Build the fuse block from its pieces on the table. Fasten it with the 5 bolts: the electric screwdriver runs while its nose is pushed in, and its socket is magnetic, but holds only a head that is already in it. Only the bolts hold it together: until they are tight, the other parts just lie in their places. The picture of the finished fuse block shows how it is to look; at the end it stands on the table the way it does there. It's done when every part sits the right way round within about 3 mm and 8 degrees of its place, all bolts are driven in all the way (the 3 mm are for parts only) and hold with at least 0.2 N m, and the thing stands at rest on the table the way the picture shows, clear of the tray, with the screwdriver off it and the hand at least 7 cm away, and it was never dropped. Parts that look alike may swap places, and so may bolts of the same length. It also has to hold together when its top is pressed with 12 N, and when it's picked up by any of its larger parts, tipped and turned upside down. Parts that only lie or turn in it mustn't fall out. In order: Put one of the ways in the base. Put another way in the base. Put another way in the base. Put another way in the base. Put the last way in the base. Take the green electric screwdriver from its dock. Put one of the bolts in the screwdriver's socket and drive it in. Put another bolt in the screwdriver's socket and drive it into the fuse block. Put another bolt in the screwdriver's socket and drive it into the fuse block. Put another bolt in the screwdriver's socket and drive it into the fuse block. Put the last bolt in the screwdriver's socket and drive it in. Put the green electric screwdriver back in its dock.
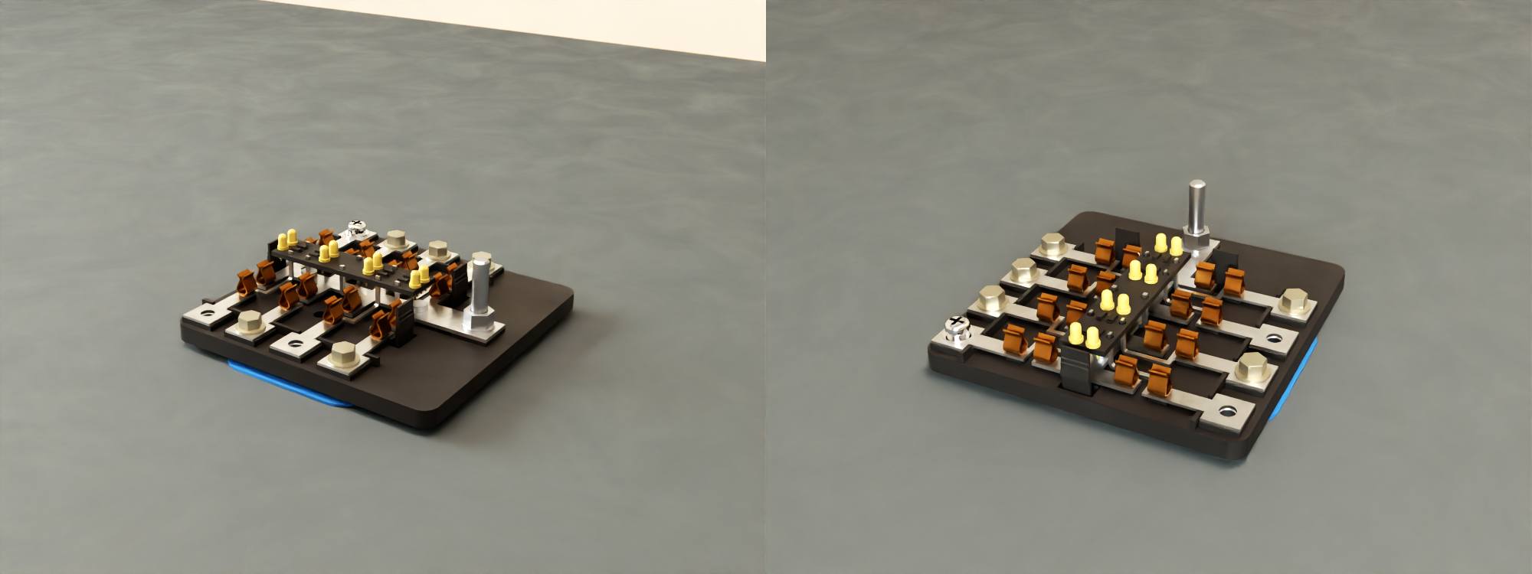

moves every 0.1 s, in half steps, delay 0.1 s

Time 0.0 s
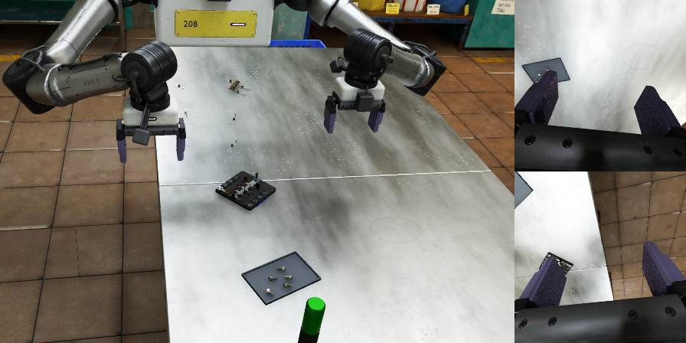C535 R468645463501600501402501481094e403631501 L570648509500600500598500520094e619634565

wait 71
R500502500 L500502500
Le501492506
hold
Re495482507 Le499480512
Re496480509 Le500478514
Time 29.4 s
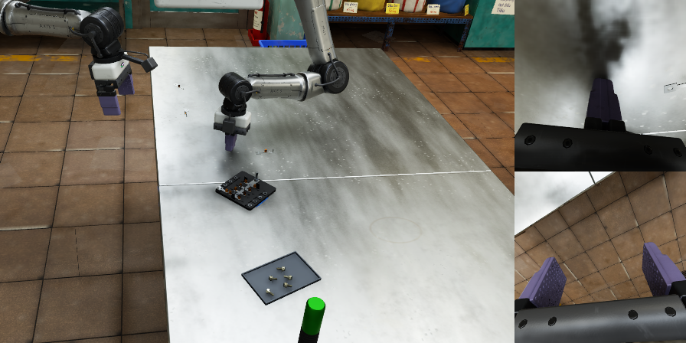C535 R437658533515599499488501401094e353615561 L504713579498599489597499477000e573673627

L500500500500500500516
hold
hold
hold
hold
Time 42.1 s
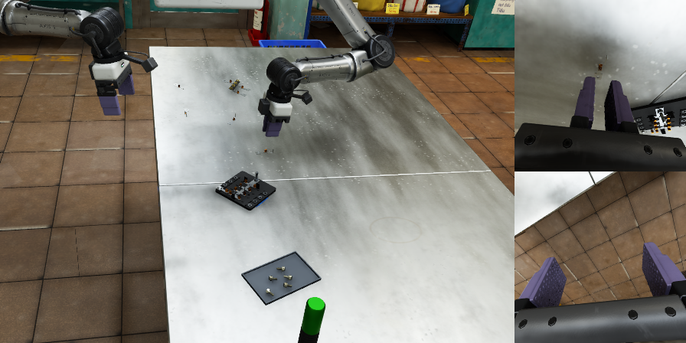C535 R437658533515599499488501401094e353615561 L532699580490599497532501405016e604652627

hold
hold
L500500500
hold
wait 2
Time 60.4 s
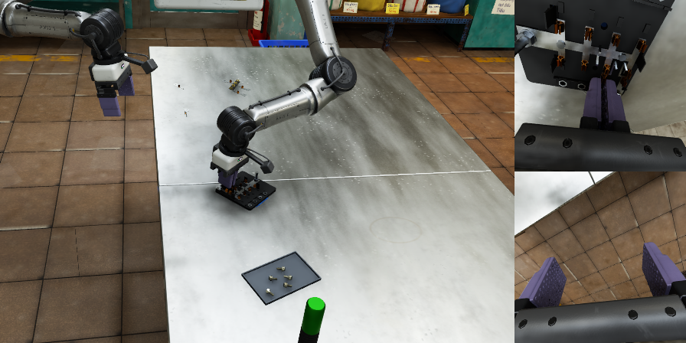C535 R437659532515599499488501401094e353616561 L503710531491599507443500418004e569653581

hold
hold
hold
hold
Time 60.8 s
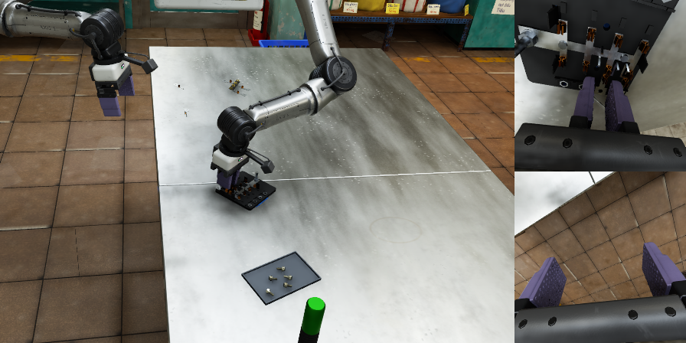C535 R437659533515599499488501401094e353616561 L503710532491599507444501417016e569653581

hold
hold
hold
hold
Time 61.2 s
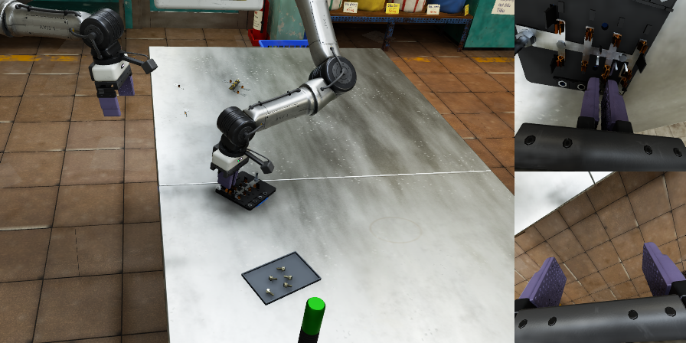C535 R437659533515599499488501401094e353616561 L503710531491599506444500417008e569653581

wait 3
L500498500
L500496500
L500494500
L500492500
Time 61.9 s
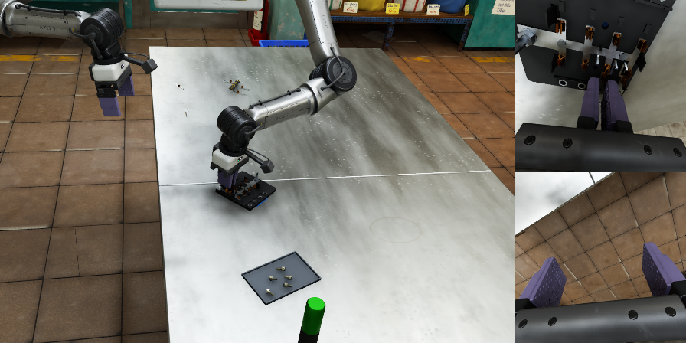C535 R437659532515599499488501401094e353616561 L503709531491599506444500417008e569653581

L500488500
L500486500
L500482500
L500478500
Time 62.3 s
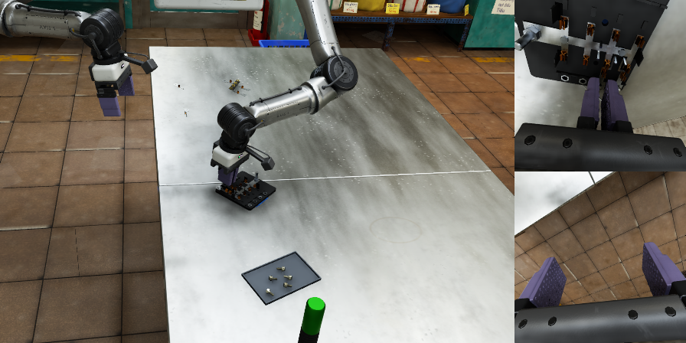C535 R437659532515599499488501401094e353616561 L503707532491599506444500417008e569652581

L500484500
hold
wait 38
L500498500500500500540
L500492500500500500540
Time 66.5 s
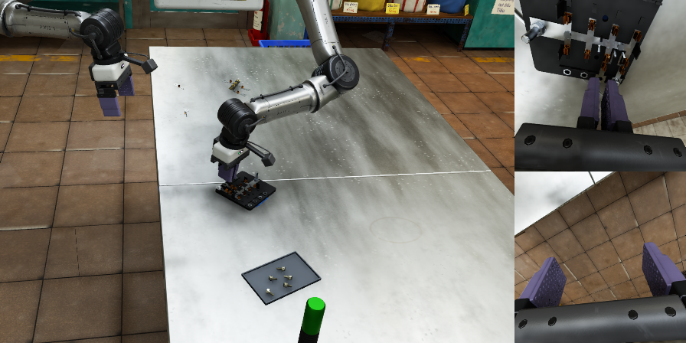C535 R437659532515599499488501401094e353616561 L503705532491599506444500417008e570651580

L500480500500500500540
L500462500500498500540
L504444501500494500540
L515432506500484500540
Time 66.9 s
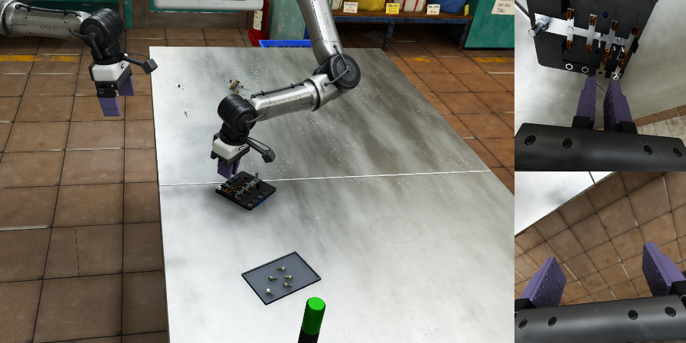C535 R437659533515599499488501401094e353616561 L503700532491599506444500417018e571650580

L531426515500474503540
L546432522500468503540
L556444525502466501540
L558456526502464501540
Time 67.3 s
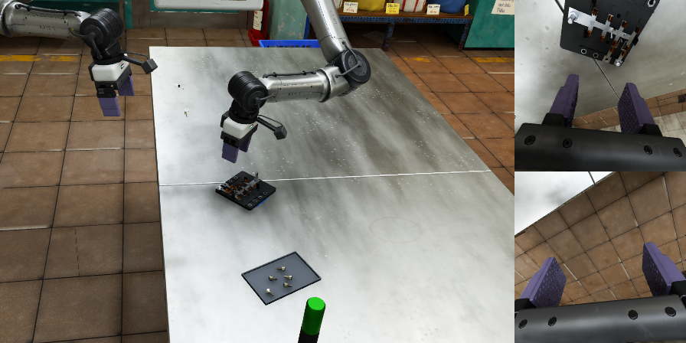C535 R437659532515599499488501401094e353616561 L510685535489599504460499408059e581647583

L558464526502464501500
L556470527502466501500
L556472527502466501500
L555472526502466501500
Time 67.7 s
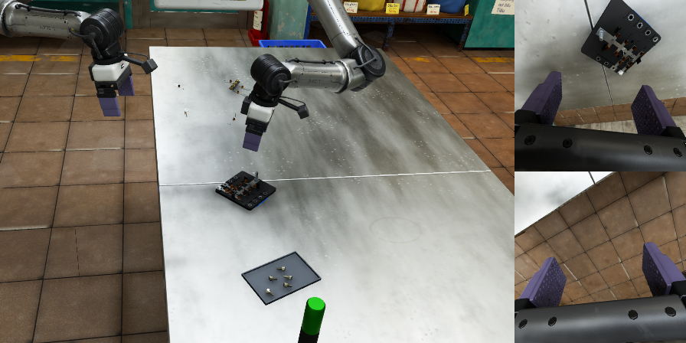C535 R437659532515599499488501401094e353616561 L520678539487599502482500402090e589646589

L553472525502466501500
L554472524499466502500
L556472525499466502500
L558472526500466503500
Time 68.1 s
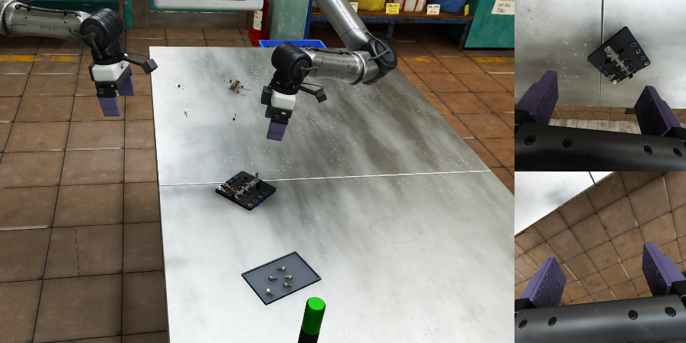C535 R437659532515599499488501401094e353616561 L533671545486599498509499400094e601643600

L560470525502464501500
L564468528500464500500
L569464531499466502500e547474558
L566466532499470502500
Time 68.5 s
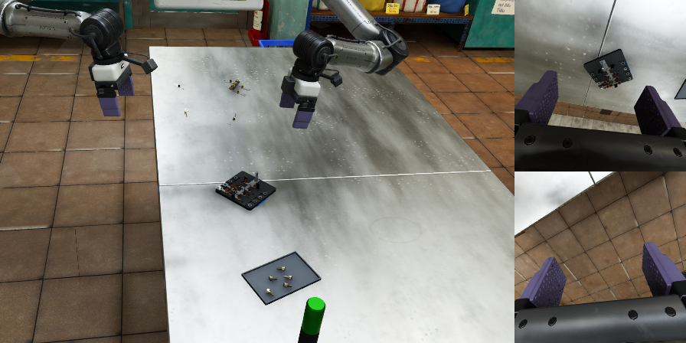C535 R437659532515599499488501401094e353616561 L544666550486599495531500405094e608640607

L561470528500476500500
L547476521500484500500
L531484512502490501500
L515492506
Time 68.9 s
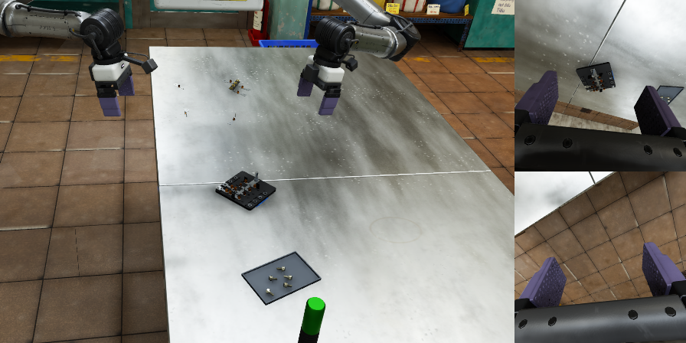C535 R437659533515599499488501401094e353616561 L556659556486599492547499412094e616634618

L506498502500498500500
hold
hold
hold
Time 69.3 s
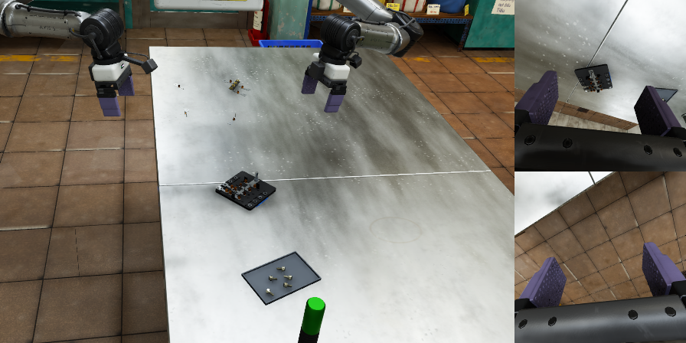C535 R437659532515599499488501401094e353616561 L558658557486599492549500413094e618632620

B499500500
B493500500
B483500500
B471500500
B461501500
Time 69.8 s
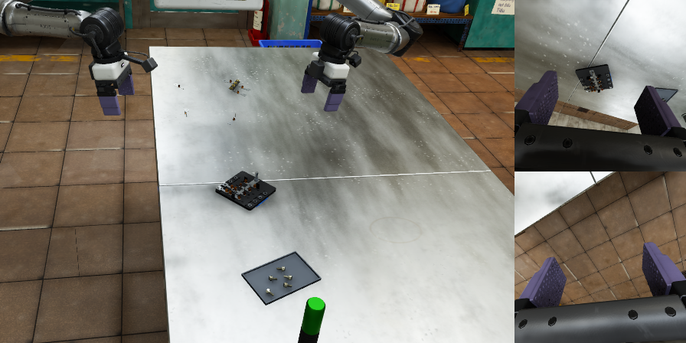C535 R437658534515599499488501401094e353616564 L558658559486599492549499413094e617632622

B452501500
B444500499
B437500499
B433501499
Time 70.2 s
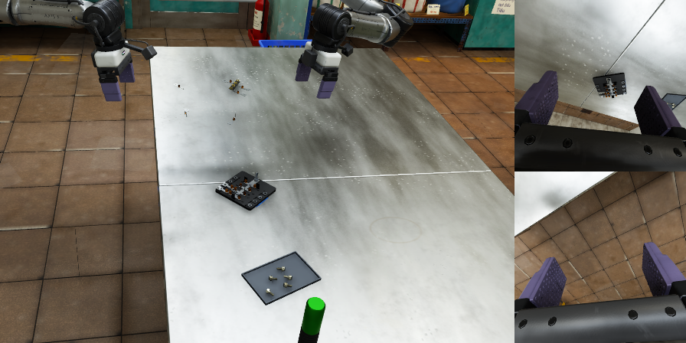C535 R433658553515599499488501401094e349616582 L555658577486599492549500413094e614632640

B430501500
B428500500
B428500500
B430501500
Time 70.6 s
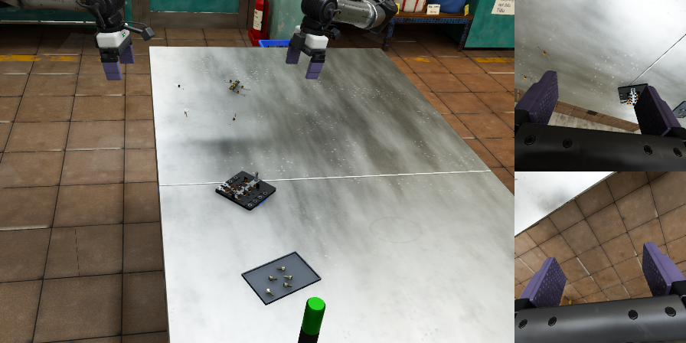C535 R427658585515599499488501401094e342616618 L548658609486599492549500413094e607632675

B434501500
B439500499
B445500499
B453500500
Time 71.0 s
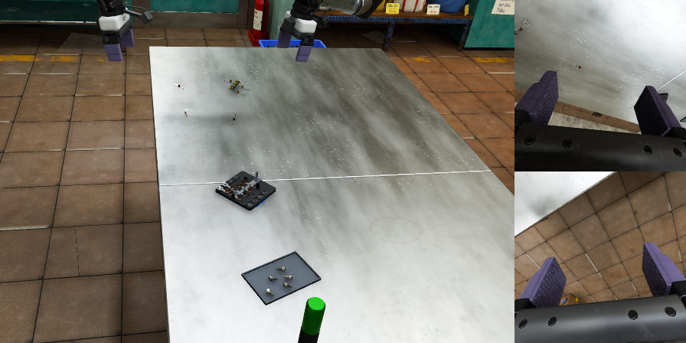C535 R421659612515599499488501401094e337616643 L543658635486599492549500413094e602632700

B462500500
B472500500
R501498496 B483500500
hold
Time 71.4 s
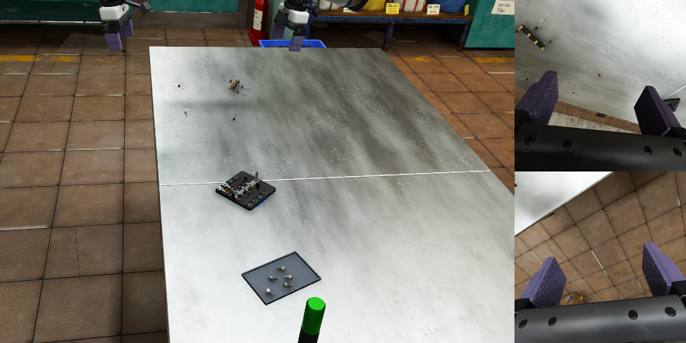C535 R419659626515599499488501401094e335616655 L540659650486599492549500413094e599632713

L501498496
hold
hold
hold
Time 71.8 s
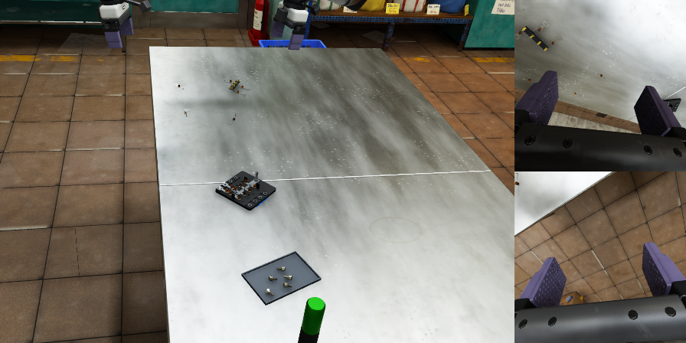C535 R419658626515599499488501401094e335616655 L540658650486599492549499413094e599632713

hold
hold
hold
hold
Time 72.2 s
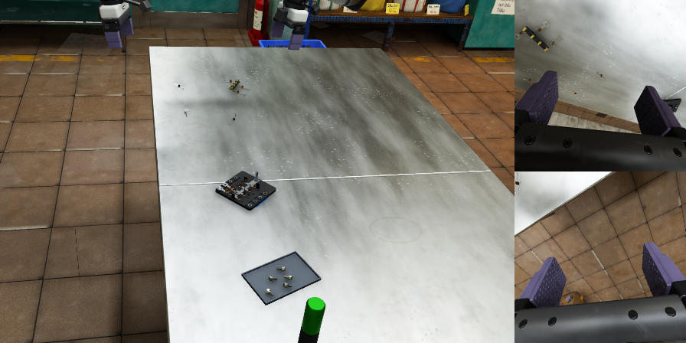C535 R419658626515599499488501401094e335616655 L540658650486599492549500413094e599632713

hold
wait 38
L500500500500500500460
L495504497500498500460
L489512492500496500460
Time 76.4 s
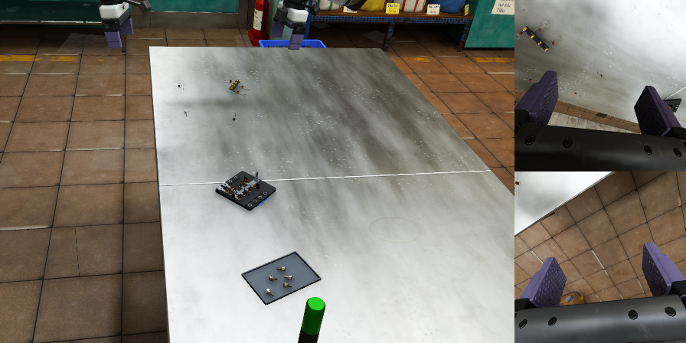C535 R418658626515599499488501401094e335616655 L540658650486599492549500413094e599632713

L475524480500492500500
L463536469501488498500
L450548460501480498460
L442556454501472498460
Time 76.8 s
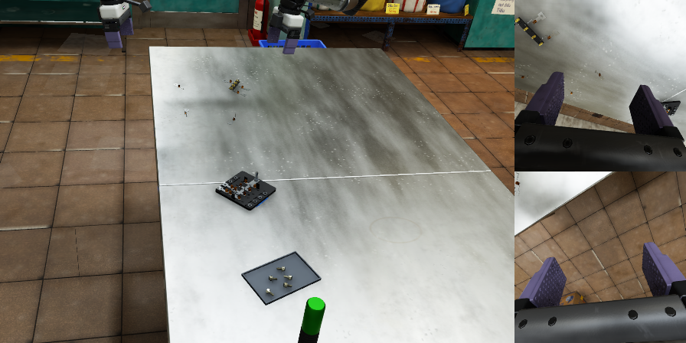C535 R419658626515599499488501401094e335616655 L534664646487599492555500416072e592639706

L437560454501466498460
L437562454502464497460
L437562454502464497467
L437562454501464498500
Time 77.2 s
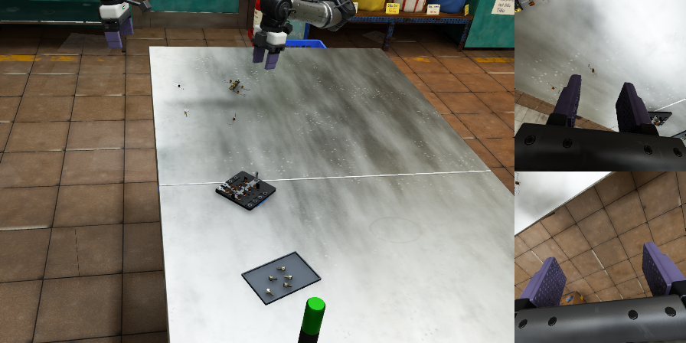C535 R418658626515599499488501401094e335616655 L522676636491599491573500432036e579650697

L437564454501464498500
L439568455501466498500
L447568460501474498500
L463564469500482500500
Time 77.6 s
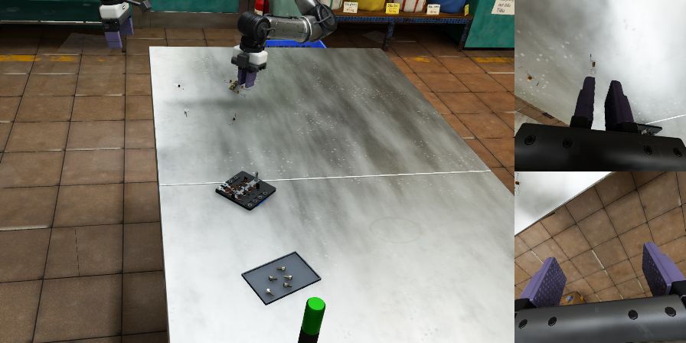C535 R418658626515599499488501401094e335616655 L510688628494599490586500449016e567656691

L481552482500488500500
L495538494
L501522498
hold
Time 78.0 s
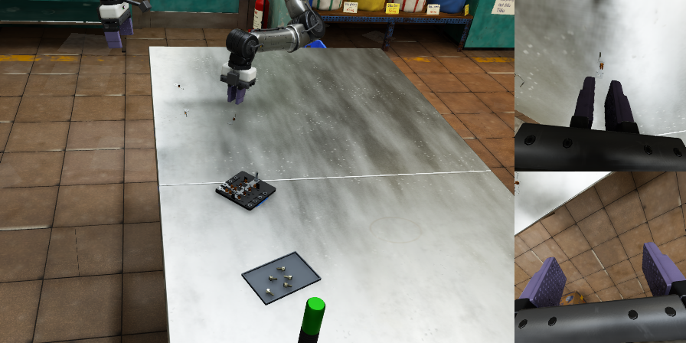C535 R418658626515599499488501401094e335616655 L505699623496599491591500458016e559660690

hold
hold
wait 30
L498502499
L493516485500502500500
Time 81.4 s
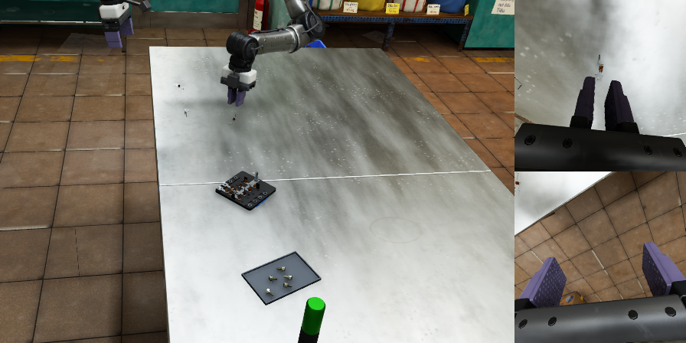C535 R418658626515599499488501401094e335616655 L505700623495599490591500458016e559660690

L488532472
L487540469500502500500
L489538478500502500500
L495532489
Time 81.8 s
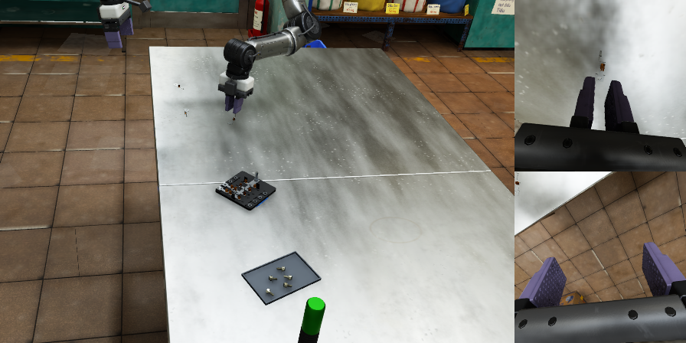C535 R418658626515599499488501401094e335616655 L503707618495599491590500457016e554661687

L500528497
L501522498
L500516500
L500508500
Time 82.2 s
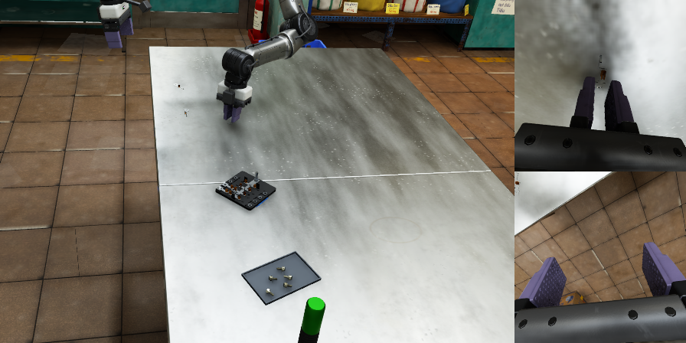C535 R419658626515599499488501401094e335616655 L503712618495599491590500456016e553662687

L500504500500500500484
hold
L500500500
hold
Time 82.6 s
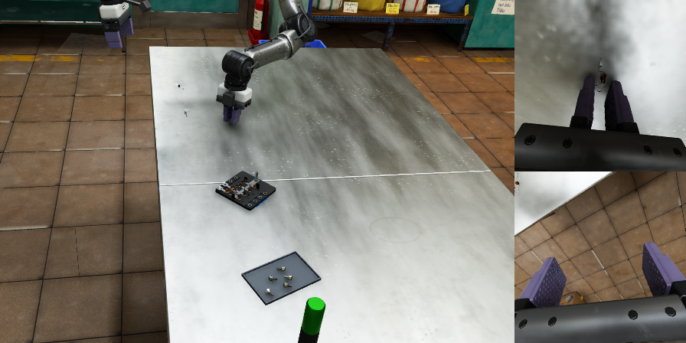C535 R419658626515599499488501401094e335616655 L503713617495599491590500456013e553662687

hold
hold
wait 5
Le484516513
hold
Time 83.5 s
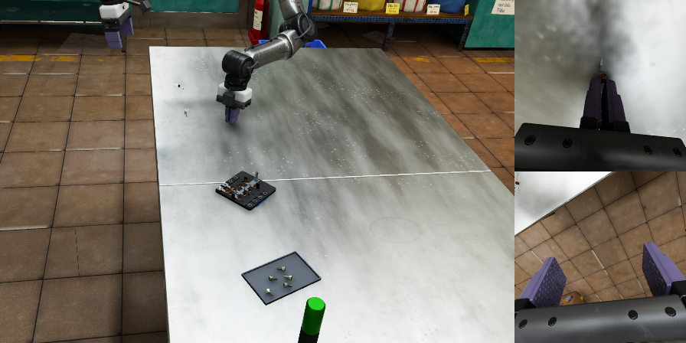C535 R418658626515599499488501401094e335616655 L503713617495599491590500456004e552663688

hold
hold
hold
hold
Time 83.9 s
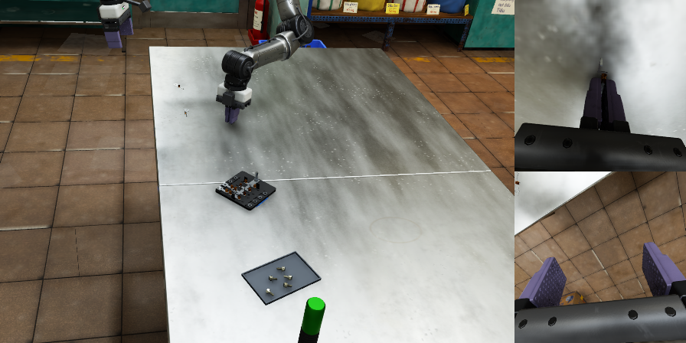C535 R418658626515599499488501401094e335616655 L503713618495599491590500456004e551664689

hold
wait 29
L500498500
L500488500
L501474498500496500500
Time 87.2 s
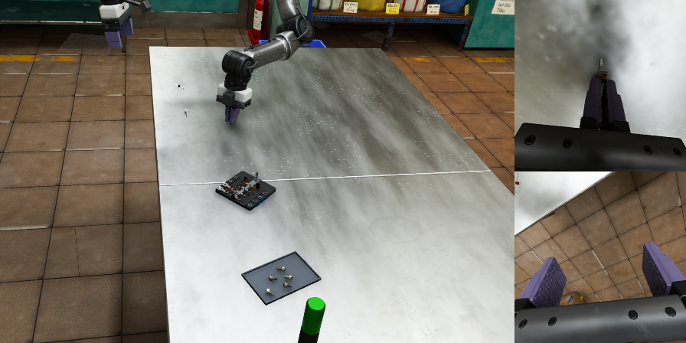C535 R418658626515599499488501401094e335616655 L503712618495599491590500456004e551664689

L501456488500480500500
L502448477500460500500
L501452457500436500500
L500466441500420500500
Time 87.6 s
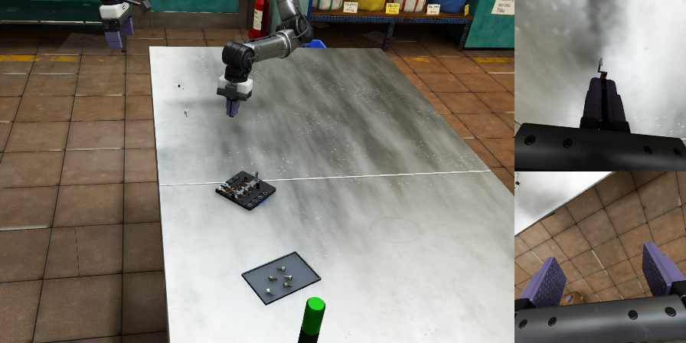C535 R419658626515599499488501401094e335616655 L503704615497599490597500474004e550663687

L500480434500412500500
L500490434500412500500
L501496432498412499500
L502498431498414499500
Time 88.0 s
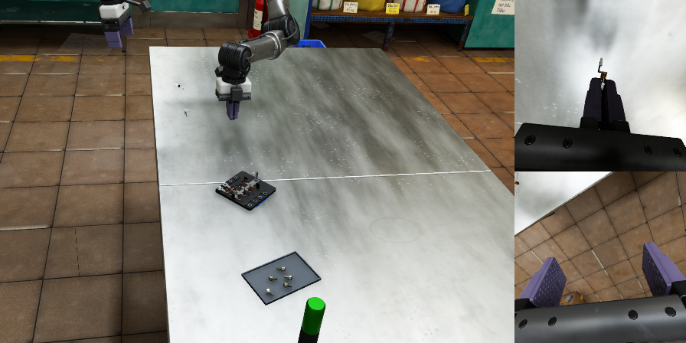C535 R419658626515599499488501401094e335616655 L503700600504599491591500542004e535661678

L503498433498424499500
L501498440500438500500
L502498452500458500500
L500500468500476500500
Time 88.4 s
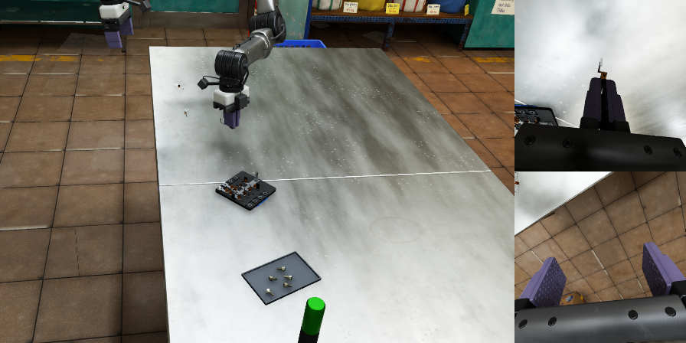C535 R418658626515599499488501401094e335616655 L504700589507600494565500576004e526656670

L502500484498490499500
hold
hold
hold
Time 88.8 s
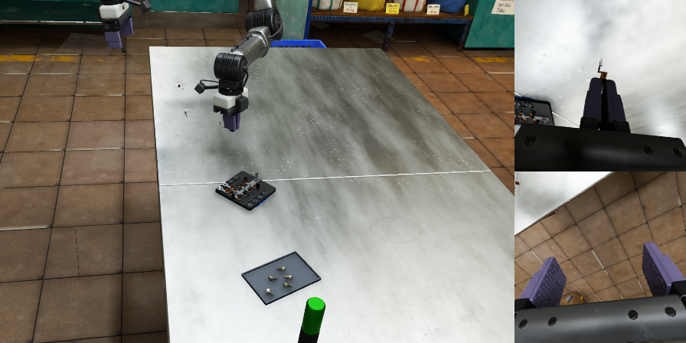C535 R418658626515599499488501401094e335616655 L504700586508599494560500580004e523652666

hold
B504500500
B514500500
B528500500
B542500500
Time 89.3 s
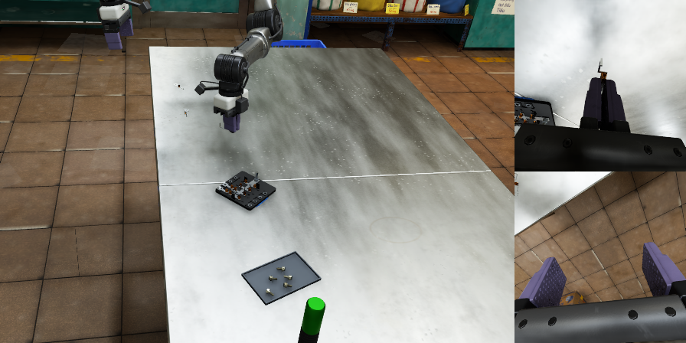C535 R419659622515599499488501401094e336616650 L504700582508599494560500580004e524653662

B553500500
B560500500
B565500500
B567499500
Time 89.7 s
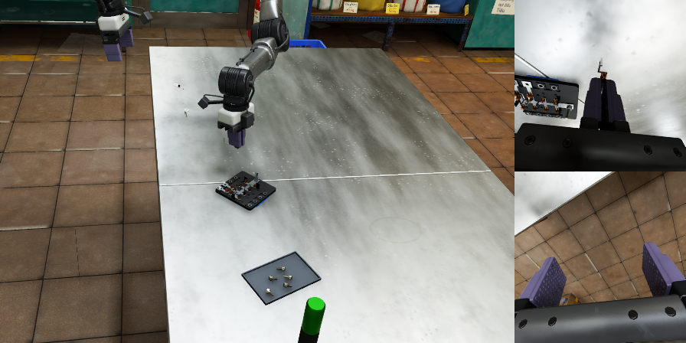C535 R424659598515599499488501401094e340616627 L509700558508599493560500580004e529653639

B567499500
B563500500
B556500500
B547500500
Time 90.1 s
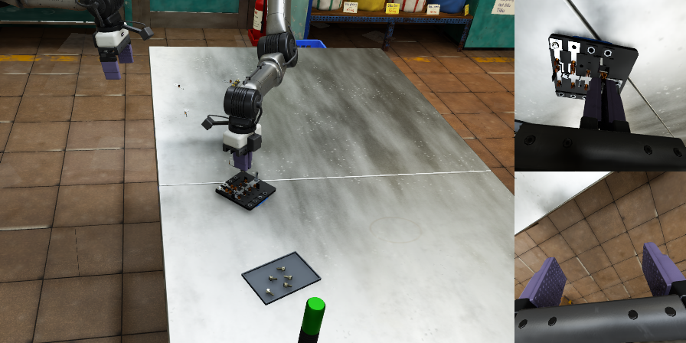C535 R429658575515599499488501401094e344616607 L514699534508599493560500580004e533652618

B535500500
B522500500
hold
hold
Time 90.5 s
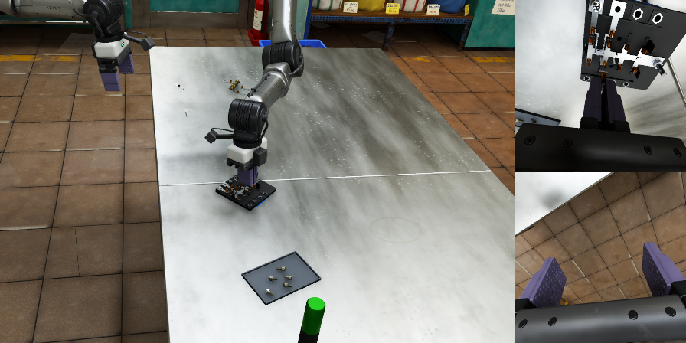C535 R431658562515599499488501401094e347616592 L517699521508599493560500580004e536652603

hold
hold
hold
hold
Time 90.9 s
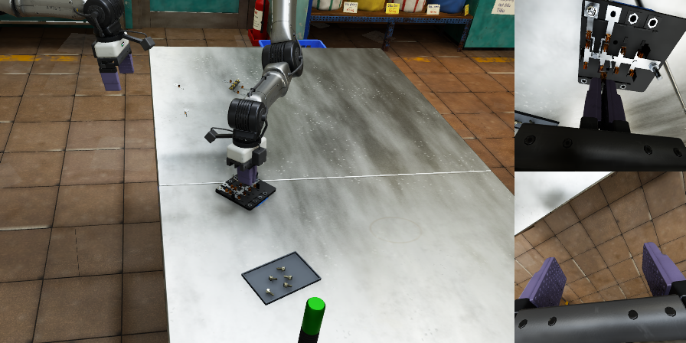C535 R431658563515599499488501401094e347616592 L516700522508599493560500580004e536653603

hold
hold
hold
hold
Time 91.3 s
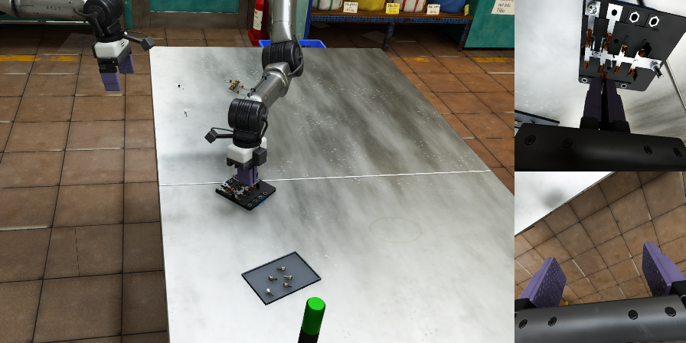C535 R431658563515599499488501401094e347616592 L516700522508599493560500580004e536653603

hold
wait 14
L509508494
L525524481
L533536477
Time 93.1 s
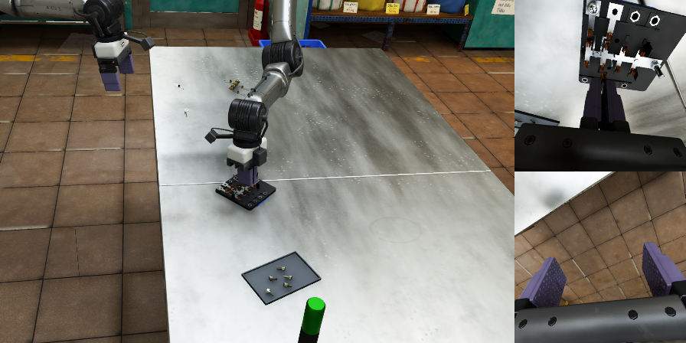C535 R431658563515599499488501401094e347616592 L517700522508599494560500580004e536652603

L524536483
L509530494
L501522498
L500514500
